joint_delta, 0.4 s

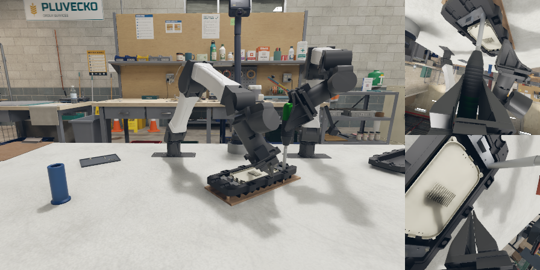R joints 34 37 77 45 66 37, 399 43 55, 4 52 -85, -5 86 52, 3. L joints 14 2 99 72 33 -80, 322 110 180, -14 -83 -54, 99 -16 -1, 35. Camera 1019 -143 312, -97 -3 -22, -3 100 0

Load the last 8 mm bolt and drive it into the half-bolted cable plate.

R500500500500500500501 L500500500500500500490
